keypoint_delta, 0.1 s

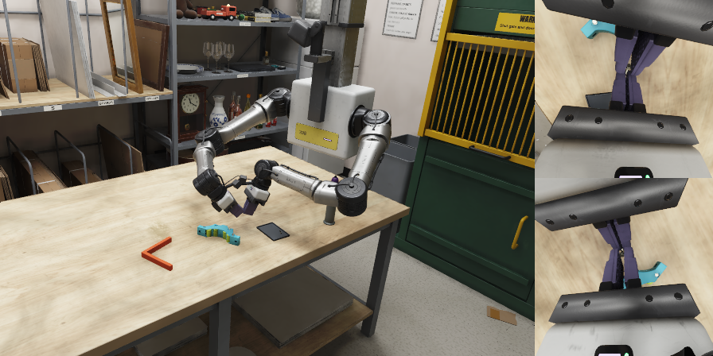R -59 731 1392, 64 73 24, 36 0 -93, 6. L -20 735 1407, -34 93 -13, -35 0 94, 2. Base. Camera 834, 3 39 92, 100 -7 0

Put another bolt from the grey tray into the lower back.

R500500500502500494498500506 L500500500494500514505500486 B500500500
